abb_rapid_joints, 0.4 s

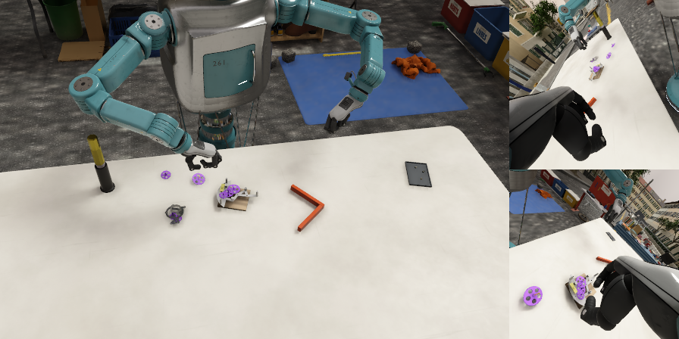R joints 71 60 -65 101 101 -63 -43, 485 -236 897, 0 1 -100, 25 97 1, 10, tips 17 29 107, 18 65 108, 6 43 74. L joints 83 60 -80 97 107 -58 -47, 499 238 898, 0 -1 -100, -25 97 -1, 4, tips 18 -33 106, 18 -61 108, 7 -43 74. Torso joints 262. Base. Camera 1370 -540 1876, -61 33 -72, 44 90 4
T_ROB_R: MoveAbsJ [70.5,60.4,-64.8,101.2,101.3,-63.5,-43.5], vmax, fine, tool0;
T_ROB_R: g_MoveTo 9.8;
T_ROB_R: Set_thumb [17.2,29.3,106.7];
T_ROB_R: Set_index [17.8,64.9,107.7];
T_ROB_R: Set_middle [6.0,43.3,74.4];
T_ROB_L: MoveAbsJ [82.8,60.1,-80.0,97.5,107.2,-58.2,-46.7], vmax, fine, tool0;
T_ROB_L: g_MoveTo 3.9;
T_ROB_L: Set_thumb [17.7,-33.2,106.2];
T_ROB_L: Set_index [18.3,-60.8,107.7];
T_ROB_L: Set_middle [6.5,-43.3,73.8];
Set_torso [261.7];
Set_base [0.0,0.0,0.0];

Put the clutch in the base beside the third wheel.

T_ROB_R: MoveAbsJ [70.7,60.1,-64.9,101.2,101.1,-63.6,-43.2], vmax, fine, tool0;
T_ROB_R: g_MoveTo 9.7;
T_ROB_R: Set_thumb [17.2,29.1,106.8];
T_ROB_R: Set_index [17.8,64.4,107.7];
T_ROB_R: Set_middle [5.7,43.6,73.9];
T_ROB_L: MoveAbsJ [82.6,60.1,-80.0,97.1,107.5,-58.3,-47.1], vmax, fine, tool0;
T_ROB_L: g_MoveTo 4.1;
T_ROB_L: Set_thumb [17.7,-33.6,106.3];
T_ROB_L: Set_index [18.2,-60.6,107.7];
T_ROB_L: Set_middle [5.7,-43.3,73.2];
Set_base [4.5,27.7,-2.7];
